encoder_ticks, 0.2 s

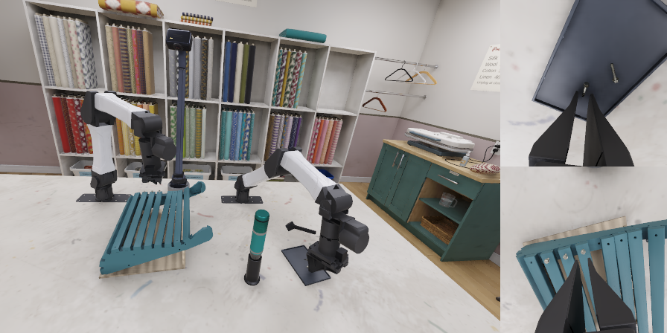R joints 54 5 96 80 83 51, 171 -52 142, -11 7 -99, -6 100 7, 12. L joints -22 53 51 69 91 9, 498 470 18, 11 7 -99, -51 86 0, 14. Camera 990 135 556, -91 18 -37, 15 98 11
2663,2107,3137,2954,2989,2624,12,1803,2648,2625,2837,3087,2154,14

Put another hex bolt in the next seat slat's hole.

2663,2107,3137,2954,2989,2624,12,1803,2652,2624,2838,3087,2153,15
